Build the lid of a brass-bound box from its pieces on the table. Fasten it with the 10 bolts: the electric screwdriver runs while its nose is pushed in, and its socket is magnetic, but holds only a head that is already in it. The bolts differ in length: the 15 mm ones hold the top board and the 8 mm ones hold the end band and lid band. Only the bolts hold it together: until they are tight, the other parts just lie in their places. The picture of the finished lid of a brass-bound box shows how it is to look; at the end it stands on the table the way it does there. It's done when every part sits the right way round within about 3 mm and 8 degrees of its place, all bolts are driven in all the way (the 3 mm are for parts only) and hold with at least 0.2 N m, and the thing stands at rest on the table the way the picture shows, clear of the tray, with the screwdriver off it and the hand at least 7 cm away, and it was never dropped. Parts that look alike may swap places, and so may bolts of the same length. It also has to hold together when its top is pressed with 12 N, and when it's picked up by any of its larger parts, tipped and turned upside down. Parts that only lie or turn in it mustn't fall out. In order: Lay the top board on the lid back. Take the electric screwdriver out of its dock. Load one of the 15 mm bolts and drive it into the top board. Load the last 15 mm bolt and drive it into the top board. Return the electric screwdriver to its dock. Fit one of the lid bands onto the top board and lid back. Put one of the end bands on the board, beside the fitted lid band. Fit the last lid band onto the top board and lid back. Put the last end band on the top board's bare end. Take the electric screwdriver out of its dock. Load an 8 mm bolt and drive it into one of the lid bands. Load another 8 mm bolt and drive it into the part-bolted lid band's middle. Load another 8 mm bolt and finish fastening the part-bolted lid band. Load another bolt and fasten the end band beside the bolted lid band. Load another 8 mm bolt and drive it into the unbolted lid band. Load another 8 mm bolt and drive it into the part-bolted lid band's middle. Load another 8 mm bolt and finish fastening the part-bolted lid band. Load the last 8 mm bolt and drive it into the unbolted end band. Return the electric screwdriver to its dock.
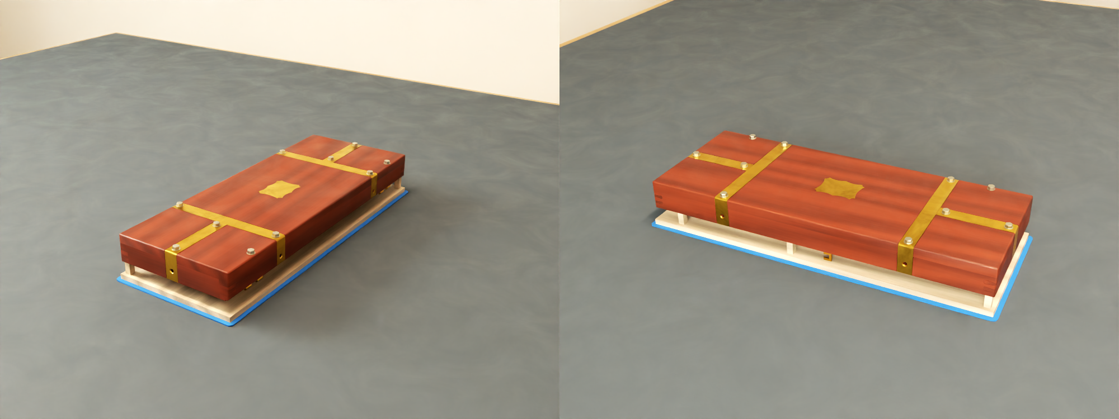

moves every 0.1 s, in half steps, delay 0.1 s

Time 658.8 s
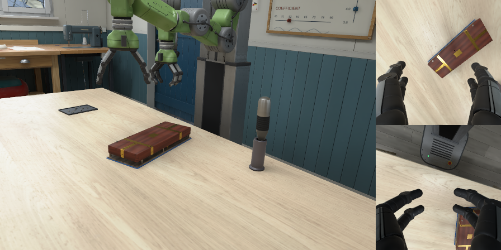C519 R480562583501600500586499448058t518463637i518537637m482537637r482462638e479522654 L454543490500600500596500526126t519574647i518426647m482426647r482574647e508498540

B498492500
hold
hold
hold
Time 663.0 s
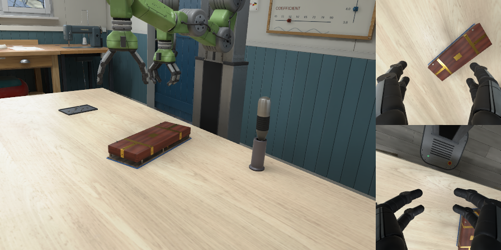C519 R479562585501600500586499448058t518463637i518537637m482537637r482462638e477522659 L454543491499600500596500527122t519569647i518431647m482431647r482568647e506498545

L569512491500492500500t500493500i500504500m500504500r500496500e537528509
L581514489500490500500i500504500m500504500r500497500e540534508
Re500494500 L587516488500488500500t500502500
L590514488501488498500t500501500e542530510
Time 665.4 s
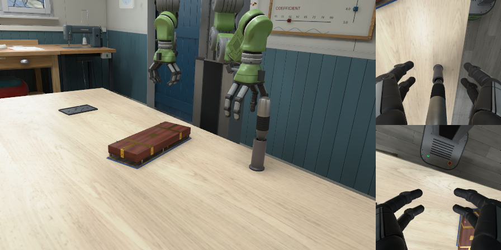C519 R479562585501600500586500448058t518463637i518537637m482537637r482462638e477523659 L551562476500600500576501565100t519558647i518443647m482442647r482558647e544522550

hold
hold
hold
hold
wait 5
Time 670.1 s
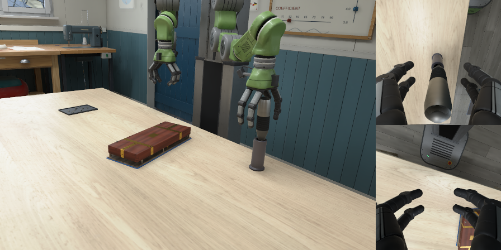C519 R479562585501600500586500448058t518463637i518537637m482537637r482462638e477522659 L560563465503600501576497565098t519557647i518443647m482442647r482557647e546518540

L511520494t500489500i500512500m500512500r500488500
L506516500i500512500m500512500r500488500
L500510503498500499500t500498500i500512500m500512500r500488500
L500504503t500497500i500512500m500512500r500488500
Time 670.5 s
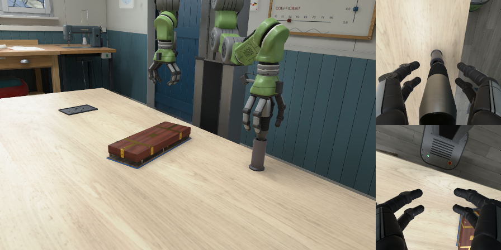C519 R479562585501600500586500448058t518463637i518537637m482537637r482462638e477522659 L562567463505600501576496565073t519545647i518456647m482456647r482544647e547520537

Lt500495500i500512500m500512500r500488500
Lt500492500i500505500m500505500r500495500
Lt500489500i500506500m500506500r500494500
Lt500488500i500505500m500505500r500495500
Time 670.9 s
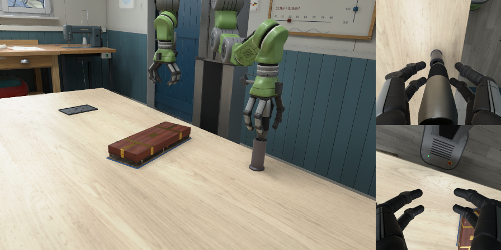C519 R479562585501600500586500448058t518463637i518537637m482537637r482462638e477522659 L562568463505600500576496565055t519538647i518467647m482467647r482532647e547521538

Lt500488500i500505500m500505500r500495500
Lt500495500i500505500m500505500r500495500
Lt500495500i500505500m500505500r500495500
Lt500498500i500503500m500502500r500498500
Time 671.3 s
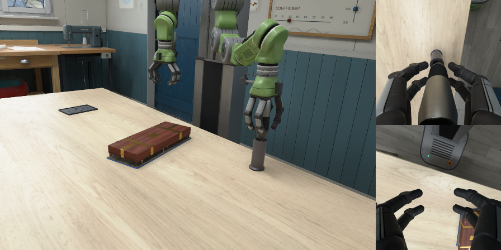C519 R479562585501600500586500448058t518463637i518537637m482537637r482462638e477522659 L562568463505600500576496565037t519526647i518473647m482473647r482527647e547521538

Lt500494498i500507498m500507498r500493498
Lt500491497i500512496m500512496r500488496
Lt500494499i500508498m500508498r500492498
Lt500495499i500507498m500507498r500493498
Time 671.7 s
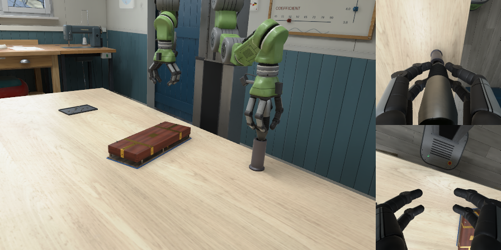C519 R479562585501600500586500448058t518463637i518537637m482537637r482462638e477522659 L562568463505600500576496565022t519519645i518481645m482482644r482518644e547521538

Lt500496499i500506498m500504499
Lt500494499i500508498m500506499r500494499
hold
Li500508498
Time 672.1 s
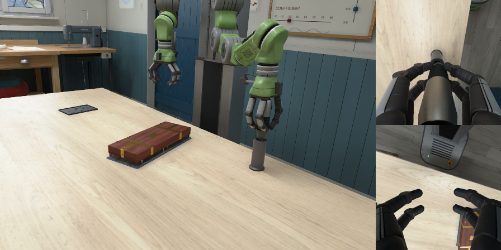C519 R479562585501600500586500448058t518463637i518537637m482537637r482462638e477522659 L562568463505600500576496565019t519517645i518482645m482485644r482515644e547521538

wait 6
Lt500494498i500510497m500507498r500493498
Lt500490496i500515494m500512495r500488495
Li500516494m500513495r500487495
Lt499488496i500518494m500514495r500486495
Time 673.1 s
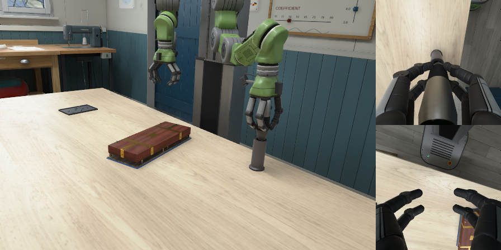C519 R479562585501600500586500448058t518463637i518537637m482537637r482462638e477522659 L562568463505600500576496565018t519516645i518483645m482486644r482514644e547521538

Lt499488496
hold
Li500518493
hold
hold
hold
Lt499485493i500522490m500517492r500483492
Lt499480491i500528486m500523488r500477488
Lt499480490i500529485m500524487r500476487
Li500529485m500524488
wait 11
Lt499480490
hold
Lr501477488
hold
hold
hold
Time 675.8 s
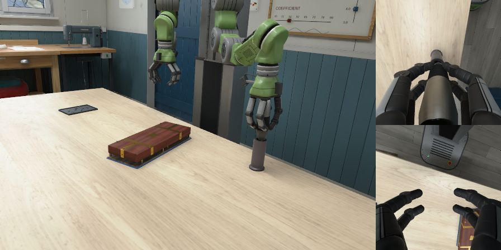C519 R479562585501600500586500448058t518463637i518537637m482537637r482462638e477522659 L562568463505600500576496565015t519515645i518484645m482487644r482512644e547521538

hold
Lr501477488
Lr501477488
Li501529485r501477488
Li501529485r501477488
Li501529485r501477488
Li501529485r501477488
Li501529485m501523489r501477488
Li501529485m501523489r501477488
Li501529485m501523489r501477488
Li501530485m501523488r501477488
Li501530485m501523488r501477488
Li501529485m501523488r501477488
Li501529485m501523489r501477489
Li501529485m501523489r501477489
Li501529485m501523489r501477489
R495502503t500504495i500495493m500494494r500506493 Li501529485m501523488r501477488
R485504505t500511493i500489493m500489493r500511493 L500496503i501530485m501523488r501477488
R467508508499500502500t500511494i500488494m500489494r500512494e502520501 L500490503i501530485m501523488r501477488
R447516509i500490498m500490498r500510498 L500482503499500502500i501530485m501523488r501477488
R428522509497498503500i500489500m500489500r500511500 L500474503499500504500i501529485m501523489r501477488
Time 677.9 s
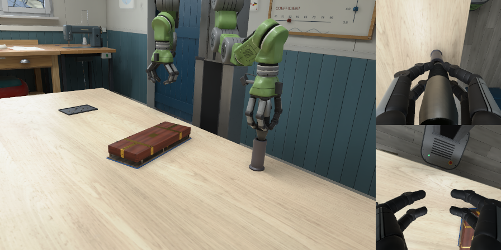C519 R476563586501600500586500448040t518472631i518528631m482528631r482472631e477524659 L562568463505600501576496565015t519515645i518484645m482487644r482512644e547521538

R419522511t500502500i500488500m500488500r500512500 L497464503498500506500i501529485m501523489r501477489
R414528513499500504500t500503500i500490500m500490500r500511500 L499460504498500506500i501530485m501523489r501477489
R413530512498500506500t500508501i500495500m500495500r500506500 L500454506499500504500i501530485m501523488r501477488
R413530512498498506500t500512501i500497500m500497500r500503500 L500450506499500504500i501529485m501523488r501477488
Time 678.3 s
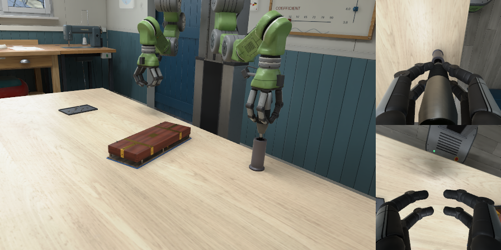C519 R459569587500600499586500449023t518476630i518515631m482515631r482485631e478530659 L562561463501600499576500565015t519515645i518484645m482487644r482512644e548518538

R411528511498498506500t500500499i500497499m500497499r500503499 L499444502500500503500i501529485m501523488r501477488
R411528511t500500498i500493497m500493497r500506497 L497440500i501529485m501523489r501477488
R411528511498500506500t500501498i500493497m500493497r500507497 L499438502i501529485m501523489r501477488
R413526509498498506500r500505497 L500444503i501529485m501523488r501477488
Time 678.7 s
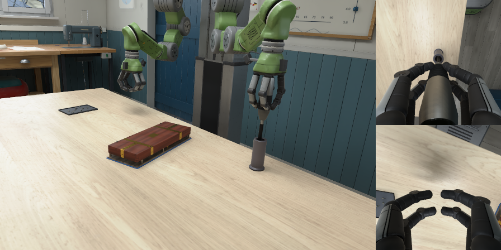C519 R440575589497600498587501450014t518481630i518511630m482511630r482489630e477536656 L561551464499600499576501565015t519515645i518484645m482487644r482512644e548510537

R411526508498498506500 L502450504i501529485m501523488r501477488
R410526509498500506500t500504501i500505502m500505502r500495502 L502462504i501529485m501523488r501477488
R410528512498500506500i500506503 L500474503i501529485m501523489r501477488
R409530514499498507500 L499486504i501529485m501523489r501477488
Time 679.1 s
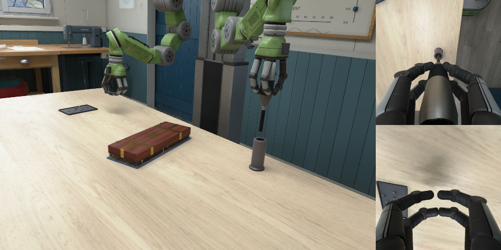C519 R420581591495600496587503450005t518486629i518507628m482507628r482492628e472541650 L561541464499600499576501565015t519515645i518484645m482488644r482512644e549503536

R407528512m500502501 Li501529485m501523489r501477488
R407528512498498506500 Li501529485m501523488r501477488
R410526512 Li501529485m501523488r501477488
R416526512498500506500 Li501529485m501523488r501477488
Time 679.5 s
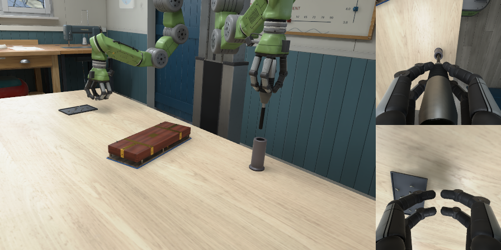C519 R400588593493600495587504452008t518488630i518512631m482512630r482488630e463543644 L561540464499600499576501565015t519515645i518484645m482488644r482512644e549501536

R421524511498500506500 Li501529485m501523488r501477488
R436524510498498506500 Li501529485m501523488r501477488
R455524506 Li501529485m501523488r501477488
R473522503 Li501529485m502523488r502477488
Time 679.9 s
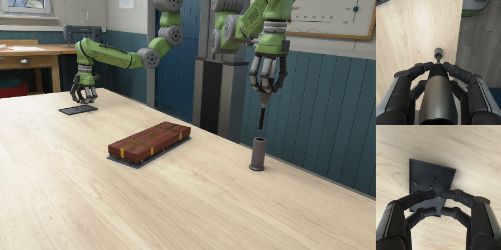C519 R384593595491599494588505452008t518488630i518512631m482512630r482488630e454544641 L561540464499600499576501565015t519515645i518484645m482488644r482512644e549501536

R487514502 Li502529485m502523488r502477488
R497508503 Li502529485m502523488r502477488
Li502529485m502523488r502477488
Li502529485m502523488r502477488
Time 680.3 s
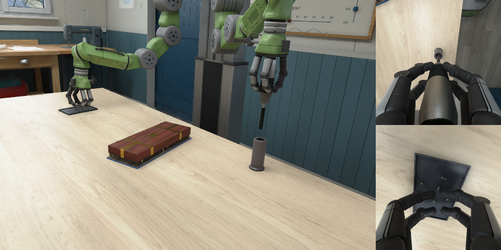C519 R380597595490599494588506452008t518488630i518512631m482512630r482488630e452544640 L561540464499600499576501565015t519515645i518484645m482488644r482512644e549501536

Li502529485m502523488r502477488
Li502529485m502523488r502477488
Li502529485m502523489r502477488
Li502529485m502523489r502477488
Li502529485m502523488r502477488
Li502529485m502523488r502477488
Li502529485m502523488r502477488
Li502529485m502523488r502477488
Li502529485m502523488r502477488
Li502529485m502523488r502477488
Li502529485m502523488r502477488
Li502529485m502523488r502477488
Li502529485m502523488r502477488
Li502529485m502523488r502477488
Li502529485m502523488r502477488
Li502529485m502523488r502477488
Li502529485m502523488r502477488
Li502529485m502523488r502477488
Li502529485m502523488r502477488
Li502529485m502523488r502477488
Li502529485m502523488r502477488
Li502529485m502523488r502477488
Li502529485m502523488r502477488
R499502502499504502500 Li502529485m502523488r502477488
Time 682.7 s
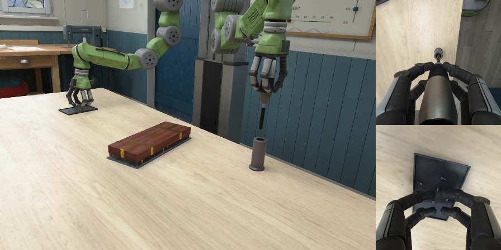C519 R380597595489599494588507452008t518488630i518512631m482512630r482488630e452544640 L561540464499600499576501565015t519515645i518484645m482488644r482512644e549501536

R497508500499508502500 Li502529485m502523488r502477488
R497512500500508500500 Li502529485m502523488r502477488
R497510500500508500500 Li502529485m502523489r502477488
R497508500500506500500 Li502529485m502523489r502477488
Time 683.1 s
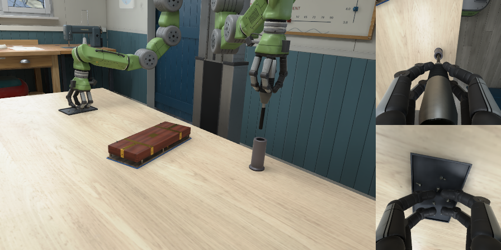C519 R380599595489599494585507448008t518488630i518512631m482512630r482488630e452544640 L561540464499600499576501565015t519515645i518484645m482488644r482512644e549501536

R499508502 Li502529485m502523488r502477488
R500506503 Lt498480490i502529485m502523488r502477488
R500504503 Li502529485m502523488r502477488
R500502503 Li502529485m502523488r502477488
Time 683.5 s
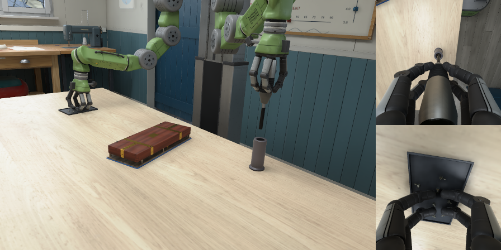C519 R379601595488599495584507446008t518488630i518512631m482512630r482488630e451544640 L561540464499600499576501565015t519515645i518484645m482488644r482512644e549501536

Li502529485m502523488r502477488
Li502529485m503523488r502477488
Li502529485m503523488r503477488
L500494503i502529485m503523488r503477488
Li502529485m503523488r503477488
Li502529485m503523488r503477488
R500498503 Li502529485m503523488r503477488
Li503529485m503523488r503477488
Li503529485m503523488r503477488
R500498503 Li503529485m503523488r503477488
Li503529485m503523488r503477488
Li503529485m503523488r503477488
Li503529485m503523488r503477488
Li503529485m503523488r503477488
Li503529485m503523488r503477488
R502498504 Li503529485m503523488r503477488
Li503529485m503523488r503477488
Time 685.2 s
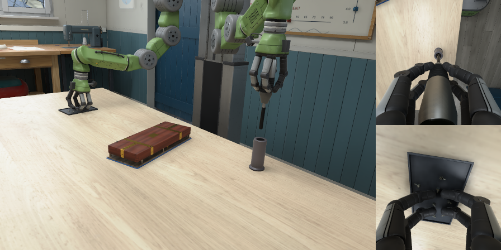C519 R379600595488599495584507446008t518488630i518512631m482512630r482488630e451544640 L561539464499600499576501565015t519515645i518484645m482488644r482512644e549501536

Li503529485m503523488r503477488
Li503529485m503523488r503477488
Li503529485m503523488r503477488
Li503529485m503523488r503477488
Rt500505500i500495500m500495500r500505500 Li503529485m503523488r503477488
Li503529485m503523488r503477488
Rt500505500i500495499 Li503529485m503523488r503477488
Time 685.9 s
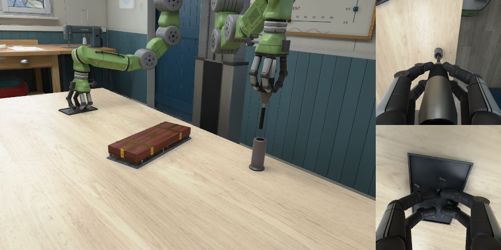C519 R379600595488599495584507446004t518491630i518510631m482510630r482490631e452544640 L561539464499600499576501565015t519515645i518484645m482488644r482512644e549501536

Rt500504500i500495499m500495500r500505500 Li503529485m503523488r503477488
Rt500500499i500498499m500498499r500502499 Li503529485m503523488r503477488
Rt500501499i500496498m500497498r500503498 Li503529485m503523488r503477488
Ri500496498m500496498r500504498 Li503529485m503523488r503477488
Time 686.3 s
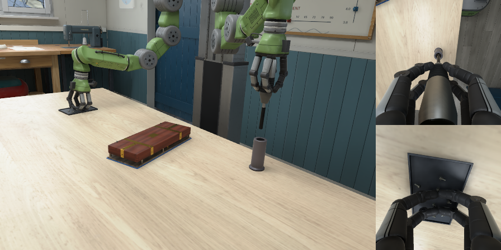C519 R379600595488599495584507446000t518493630i518507631m482507631r482493631e452544640 L561539464499600499576501565015t519515645i518484645m482488644r482512644e549501536

Rt500502499i500496498 Li503529485m503523488r503477488
Rm500497499 Li503529485m503523488r503477488
Li503529485m503523488r503477488
Li503529485m503523488r503477488
Li503529485m503523488r503477488
Rr500503498 Li503529485m503523488r503477488
Li503529485m503523488r503477488
Li503529485m503523488r503477488
Li503529485m503523488r503477488
Li503529485m503523488r503477488
Li503529485m503523488r503477488
Li503529485m503523488r503477488
Li503529485m503523488r503477488
Li503529485m503523488r503477488
Li503529485m503523488r503477488
Li503529485m503523488r503477488
Li503529485m503523488r503477488
Li503529485m503523488r503477488
Li503529485m503523488r503477488
Lt498479489i503529485m503523488r503477488
Li503529485m503523488r503477488
Li503529485m503523488r503477488
Li503529485m503523488r503477488
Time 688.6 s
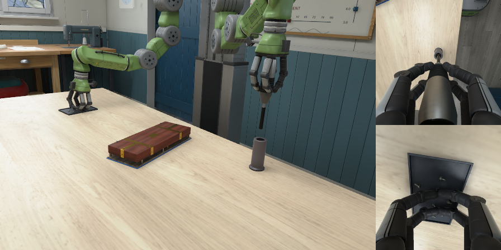C519 R379600595488599495584507446000t518493630i518507631m482506631r482494630e452544640 L561539464499600499576501565015t519515645i518484645m482487644r482512644e549501536

Li503529485m503523488r503477488
Li503529485m503523488r503477488
Li503529485m503523488r503477488
Li503529485m503523488r503477488
Li503529485m503523488r503477488
Li503529485m503523488r503477488
Li503529485m503523488r503477488
Li503529485m503523488r503477488
Li503529485m503523488r503477488
Li503529485m503523488r503477488
Li503529485m503523488r503477488
Li503529485m503523488r503477488
Li503529485m503523488r503477488
Li503529485m503523488r503477488
Li503529485m503523488r503477488
Li503529485m503523488r503477488
Li503529485m503523488r503477488
Li503529485m503523488r503477488
Li503529485m503523488r503477488
Li503529485m503523488r503477488
Li503529485m503523488r503477488
Li503529485m503523488r503477488
L497496503i503529485m503523488r503477488
L486500504502500501500i503529485m503523488r503477488
R500496503 L472504505505500504500i503529485m503523488r503477488
R499492502 L449506506509500508500i503529485m503523488r503477488
R500482500498504499500 L430508508512500510500i503529485m503523488r503477488
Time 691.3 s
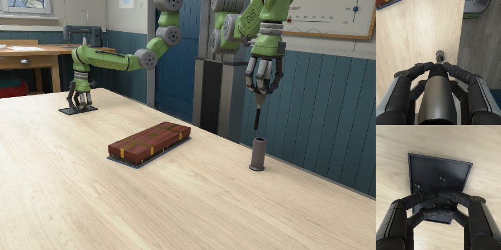C519 R379600595488599495584507446000t518493630i518507631m482506631r482494630e452544640 L557541464497600502576501565015t519515645i518484645m482487644r482512644e548501536

R505466497495512496500 L417512510512500513500i503529485m503523488r503477488e479494487
R509450489492524491500 L413512512514500515500i503529485m503523488r503477488
R517436480488538484500 L412514516515500513500i503529485m503523488r503477488e476498488
R524432473484552478500e481472489 L411516521515500513500i503529485m503523488r503477488
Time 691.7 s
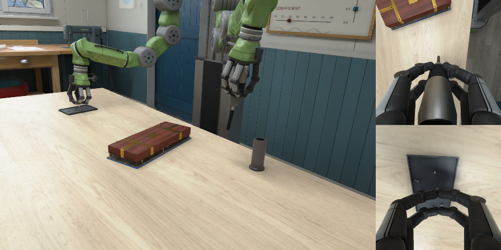C519 R381592593492599492576501436000t518493630i518507631m482506631r482494630e451542640 L538544466488598513576501565015t519515645i518484645m482487644r482512644e543499534

R526440470484560473500 L411518529512500513500i503529485m503523488r503477488
R529458467486564470500 L410518536512500513500i503529485m503523488r503477488e475514507
R529472464488566468500 L409512541514500512500i503529485m503523488r503477488
R529490464488566465500 L410512543514500512500i503529485m503523488r503477488e474514509
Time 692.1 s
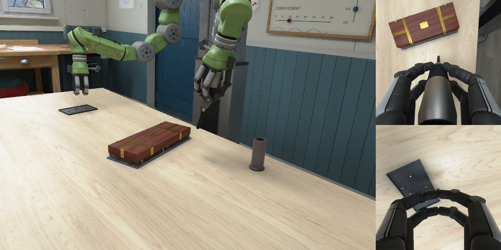C519 R387580585505598482539481410000t518493630i518507631m482506631r482494630e448535638 L519548472480595523576501565015t519515645i518484645m482487644r482512644e538500534

R530498465492564464500 L411516545514498512500i503529485m503523488r503477488
R530498465493562462500 L414514544512498513500i503529485m503523488r503477488
R530502465496562462500 L415514546512500513500i503529485m503523487r503477488
R530508465498562459500e491496495 L417514544514500512500i503529485m503523487r503477488e476520506
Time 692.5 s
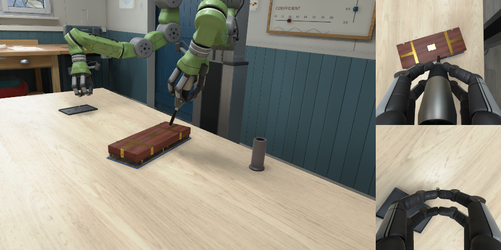C519 R393580577519594471487473405000t518493630i518506631m482506631r482494630e447531637 L499552482472590532576501565015t519515645i518484645m482487644r482512644e532503537

R532522467500560457500 L418514546514500512500i503529485m503523488r503477488
R532538467503558457500 L418514546512500513500i503529485m503523488r503477488
R528550468504552459500 L418512546512500513500i503529485m503523488r503477488
R522556474505546464500 L420514547514500512500i503529485m503523488r503477488
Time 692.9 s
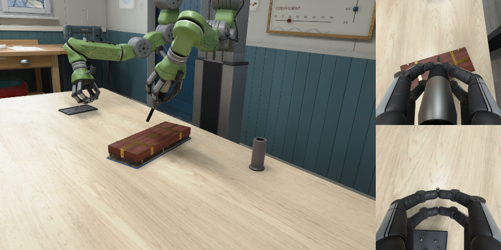C519 R400586568533586461440486421000t518493630i518506630m482506631r482494630e445530635 L480556492464584541576500565014t519515645i518484645m482488644r482512644e528507539

R516546482503532476500 L418514546512500513500i503529485m503523488r503477488
R509530489502520486500 L420514547511500512500i503529485m503523488r503477488e476530506
R505512497 L421512548511498512500i503529485m503523488r503477488
R503502503498502499500 L421510551512498513500i503529485m503523488r503477488
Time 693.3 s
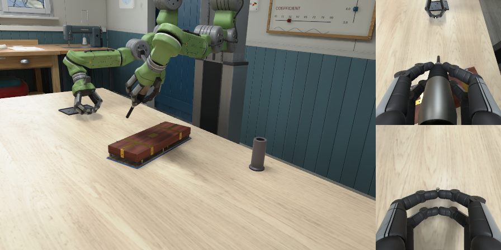C519 R403595564538581455424500436000t518493630i518506630m482506631r482494630e443532634 L462560502458577548576500565014t519515645i518484645m482488644r482512644e522512541

L425512556514500515500i503529485m503523488r503477488
L429518563515500513500i503529485m503523488r503477488
L433520569515498513500i503529485m503523488r503477488
L437520570514498515500i503529485m503523488r503477488
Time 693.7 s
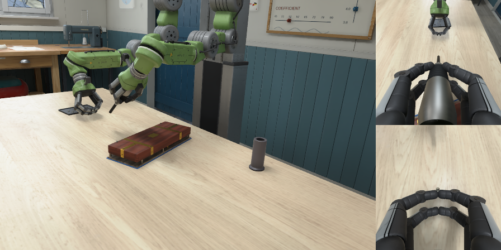C519 R403595564538581455424500436000t518493630i518506630m482506631r482494630e444533634 L446563515452567556576500565014t519515645i518484645m482488644r482512644e518517544

R502498501 L443518569514500515500i503529486m503523488r503477488
L452514562514500515500i503529486m503523488r503477488
L466510545509500511500i503528486m503523488r503477488
L482504527505498507500i503528486m503523488r503477488
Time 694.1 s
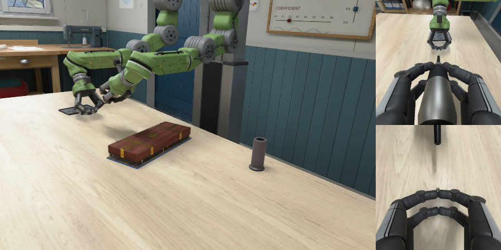C519 R403595564538581455424500436000t518493630i518506630m482506631r482494630e444533634 L434567529446556563576500565014t519515645i518484645m482488644r482512644e516522549

L494498510502498504500i503528486m503523488r503477488
L500498503i503528486m503523488r503477488
Li503528486m503523488r503477488
Li503528486m503523488r503477488
Li503528486m503523488r503477488
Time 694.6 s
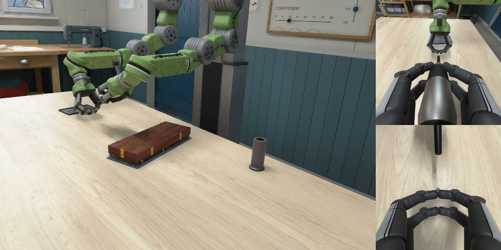C519 R403595564538581455424500436000t518493630i518506630m482506631r482494630e444533634 L432568531444554563575501566014t519514645i518484645m482488644r482512644e515524550

Li503528486m503523488r503477488
Li503528486m503523488r503477488
Li503528486m503523488r503477488
Li503528486m503523488r503477488
Li503528486m503523488r503477488
Li503528486m503523488r503477488
Li503528486m503523488r503477488
Li503528486m503523488r503477488
Li503528486m503523488r503477488
Lt498480490i503528486m503523488r503477488
Li503528486m503523488r503477488
Li503528486m503523488r503477488
Li503528486m503523488r503477488
Li503528486m503523488r503477488
Li503528486m503523488r503477488
Li503528486m503523488r503477488
L499496504500500497500i503528486m503523488r503477488
L495496512497498495500i503528486m503523488r503477488
L489494519495496490500i503528486m503523488r503477488
L485492527493496486500i503528486m503523488r503477488
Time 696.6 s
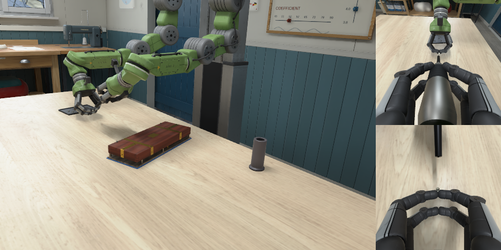C519 R403595564538581455424500435000t518493630i518506630m482506631r482494630e444533634 L431568532445556562575499567014t519515645i518484645m482488644r482512644e515523551

L482490530492496485500i503528486m503523488r503477488
L482494530492496485500i503528486m503523488r503477488
L483498525494496489500i503528486m503523488r503477488
L486506522i503528486m503523488r503477488
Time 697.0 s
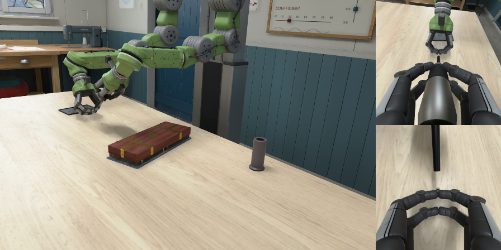C519 R403595564538581455424500435000t518493630i518506630m482506631r482494630e444533634 L426567539450566557572495569014t519515645i518484645m482488644r482512644e514522555

L490512518i503528486m503523488r503477488
L494510513i503528486m503523488r503477488
L496506507i503528486m503523488r503477488
R502496501 L498502506i503528486m503523488r503477488
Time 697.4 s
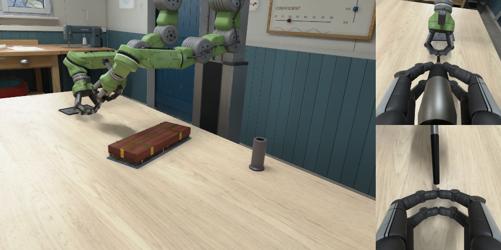C519 R403595564538581455424500435000t518493630i518506630m482506631r482494630e444533634 L424570541450566557572494569014t519515645i518484645m482488644r482512644e513523556

Li503528486m503523488r503477488
Li503528486m503523488r503477488
Li503528486m503523488r503477488
Li503528486m503523488r503477488
Li503528486m503523488r503477488
Li503528486m503523488r503477488
Li503528486m503523488r503477488
Li503528486m503523488r503477488
Li503528486m503523488r503477488
Li503528486m503523488r503477488
Li503528486m503523488r503477488
Li503528486m503523488r503477488
Li503528486m503523488r503477488
Li503528486m503523488r503477488
Li503528486m503523488r503477488
Li503528486m503523488r503477488
Li503528486m503523488r503477488
L499496502i503528486m503523488r503477488
L499498502i503528486m503523488r503477488
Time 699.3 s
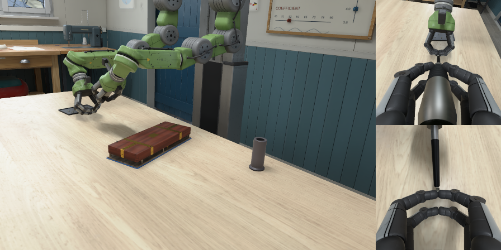C519 R403594564538581455424500435000t518493630i518506630m482506631r482494630e444533634 L424570542450566556572495569014t519515645i518484645m482488644r482512644e513524557

L499498502i503528486m503523488r503477488
L500498503i503528486m503523488r503477488
Li503528486m503523488r503477488
L502498501500498497500i503528486m503523488r503477488
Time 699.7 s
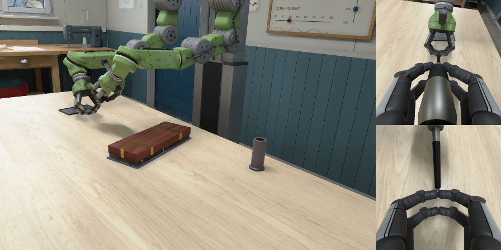C519 R403594564538581455424500436000t518493630i518506630m482506631r482494630e444533634 L423571542450566557572494569014t519515645i518484645m482488644r482512644e512524557

L502498501502494494500i503528486m503523488r503477488
L500498503505494494500i503528486m503523488r503477488
L500498503504496495500i503528486m503524488r503477488
L502498501499500502500i503528486m503524488r503477488
